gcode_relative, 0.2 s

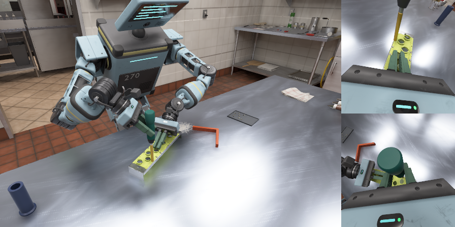R 623 -240 193, 46 55 -69, 76 -64 0, 29. L 572 -187 64, 45 -77 -45, -87 -50 0, 7. Base. Camera 1145 -542 601, -70 52 -49, 60 80 0

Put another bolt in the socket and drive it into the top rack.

T1 G91 G1 X-0.8 Y0.0 Z-0.9 A0.0 B0.0 C0.0 S0.0
T2 G91 G1 X0.0 Y0.0 Z0.0 A0.0 B0.0 C0.0 S8.6
